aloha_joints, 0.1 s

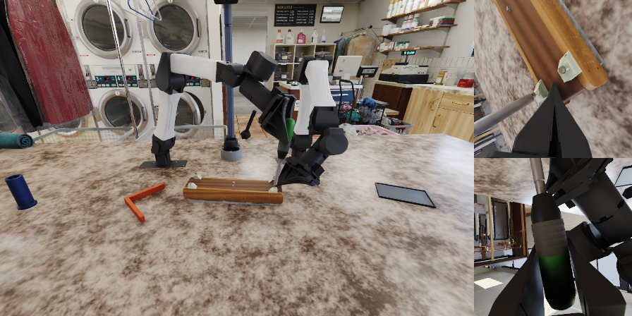R joints 57 21 77 24 95 -4, 372 149 971, 54 66 -53, -81 58 -10, 33. L joints 6 3 130 21 49 37, 348 139 821, 26 -68 -68, -25 64 -73, 0. Camera 922 -11 1167, -91 4 -41, 5 100 -1
[0.102, 0.054, 2.275, 0.364, 0.863, 0.644, 0.00, 0.996, 0.359, 1.350, 0.420, 1.663, -0.063, 0.44]

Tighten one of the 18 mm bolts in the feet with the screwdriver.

[0.099, 0.057, 2.275, 0.363, 0.856, 0.644, 0.00, 0.996, 0.360, 1.357, 0.420, 1.663, -0.063, 0.30]
